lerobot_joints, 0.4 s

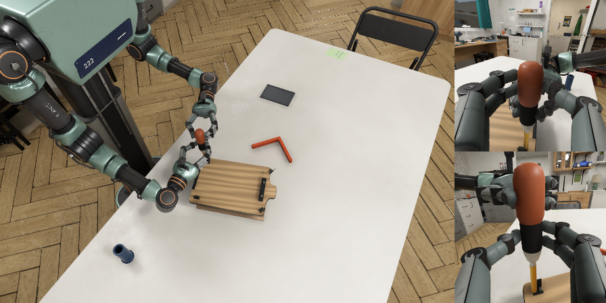R joints 4 -3 65 87 -93 -20, 393 18 209, -8 100 2, 100 8 0, 22, tips 0 -18 145, 12 21 146, -12 21 146. L joints -21 0 102 91 -65 -8, 391 27 260, 41 -91 -5, -91 -41 0, 27, tips 0 22 145, 12 -22 146, -12 -22 146. Torso joints 869. Base. Camera 826 -446 1088, -32 46 -83, 86 50 -5
{"right_j1.pos": 4.5, "right_j2.pos": -2.6, "right_j3.pos": 65.5, "right_j4.pos": 87.0, "right_j5.pos": -93.5, "right_j6.pos": -20.1, "right_grip.pos": 18, "right_thumb_x.pos": 0.0, "right_thumb_y.pos": -18.4, "right_thumb_z.pos": 144.6, "right_index_x.pos": 11.5, "right_index_y.pos": 21.1, "right_index_z.pos": 146.3, "right_middle_x.pos": -11.5, "right_middle_y.pos": 21.1, "right_middle_z.pos": 146.2, "left_j1.pos": -20.5, "left_j2.pos": 0.5, "left_j3.pos": 102.3, "left_j4.pos": 91.0, "left_j5.pos": -65.2, "left_j6.pos": -7.7, "left_grip.pos": 22, "left_thumb_x.pos": 0.0, "left_thumb_y.pos": 22.2, "left_thumb_z.pos": 145.2, "left_index_x.pos": 11.5, "left_index_y.pos": -22.3, "left_index_z.pos": 145.7, "left_middle_x.pos": -11.5, "left_middle_y.pos": -22.4, "left_middle_z.pos": 146.1, "t1.pos": 869.5, "forward.pos": 0.0, "left.pos": 0.0, "turn_left.pos": 0.0}

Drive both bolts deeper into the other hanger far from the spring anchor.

{"right_j1.pos": 4.4, "right_j2.pos": -2.6, "right_j3.pos": 65.7, "right_j4.pos": 87.0, "right_j5.pos": -93.6, "right_j6.pos": -20.1, "right_grip.pos": 6, "right_thumb_x.pos": 0.0, "right_thumb_y.pos": 12.1, "right_thumb_z.pos": 128.1, "right_index_x.pos": 11.5, "right_index_y.pos": -6.7, "right_index_z.pos": 134.4, "right_middle_x.pos": -11.5, "right_middle_y.pos": -6.7, "right_middle_z.pos": 134.3, "left_j1.pos": -20.6, "left_j2.pos": 0.5, "left_j3.pos": 102.2, "left_j4.pos": 91.0, "left_j5.pos": -65.2, "left_j6.pos": -7.8, "left_grip.pos": 10, "left_thumb_x.pos": 0.0, "left_thumb_y.pos": -9.1, "left_thumb_z.pos": 130.1, "left_index_x.pos": 11.5, "left_index_y.pos": 4.5, "left_index_z.pos": 133.8, "left_middle_x.pos": -11.5, "left_middle_y.pos": 6.2, "left_middle_z.pos": 133.2, "t1.pos": 869.5, "forward.pos": 0.1, "left.pos": 0.1, "turn_left.pos": 0.0}
